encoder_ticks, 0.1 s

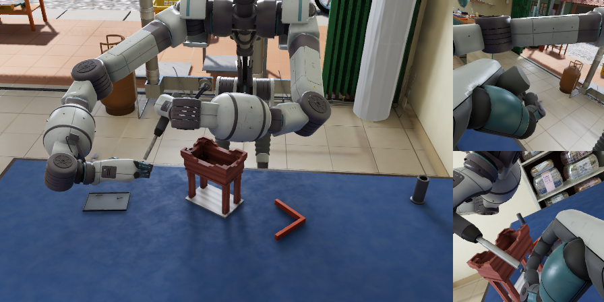R joints 99 42 -78 53 149 -103 -39, 723 -274 974, -79 37 -49, 34 93 15, 0, tips 24 50 133, 28 65 134, 9 54 86. L joints 95 6 -62 77 125 -99 -24, 548 -185 1061, -69 17 -71, 39 91 -16, 0, tips 48 -80 126, 30 -52 81, 8 -50 81. Torso joints 436. Base. Camera 1868 71 1803, -83 -7 -55, -8 100 0
3172,2524,1162,2647,3739,877,1601,0,24,50,133,28,65,134,9,54,86,3131,2117,1339,2922,3474,918,1775,0,48,-80,126,30,-52,81,8,-50,81,436,0,0,2048

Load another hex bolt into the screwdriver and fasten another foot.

3172,2523,1163,2646,3740,874,1598,0,24,53,132,28,63,134,9,54,86,3132,2118,1339,2925,3472,920,1773,0,45,-90,118,31,-57,69,8,-55,73,436,0,0,2048
